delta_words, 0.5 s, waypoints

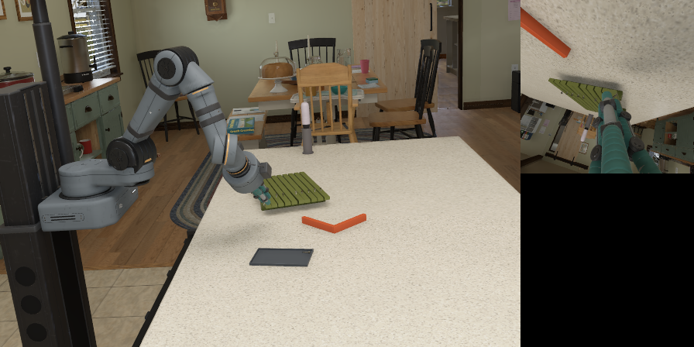R -31 545 1676, 29 68 67, -57 69 -45, 5. Base. Camera 631, -2 27 96, 100 8 0

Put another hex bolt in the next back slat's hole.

R right 26 up 8 away 126 tipaway 21 ccw 8 tipright 27 close 5
